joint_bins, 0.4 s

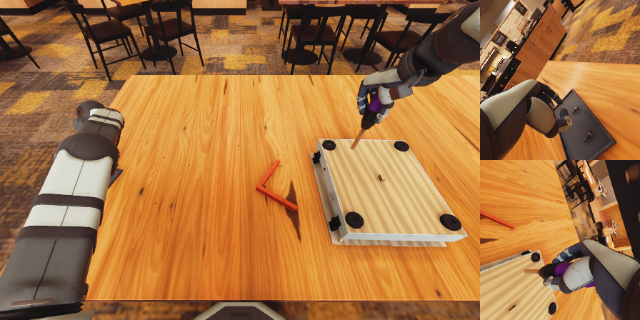R joints 154 44 49 97 67 -22 -64, 508 -285 269, -4 -18 -98, 93 34 -10, 25, tips 13 15 105, 18 52 106, 4 53 106, -10 46 103. L joints 99 6 -29 41 40 -95 103, 497 451 30, -6 5 -100, 95 -31 -8, 4, tips 14 -28 90, 15 -51 92, 5 -36 62, -8 -34 56. Torso joints 588. Base. Head 0 50. Camera 132 -1 557, 64 0 -77, 0 -100 0

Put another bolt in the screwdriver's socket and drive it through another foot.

128 128 128 128 128 128 128 33 128 128 128 128 128 128 128 128 128 128 128 128 122 129 131 123 127 131 130 12 128 128 128 128 128 128 128 128 128 128 128 128 128 128 128 128 128 128
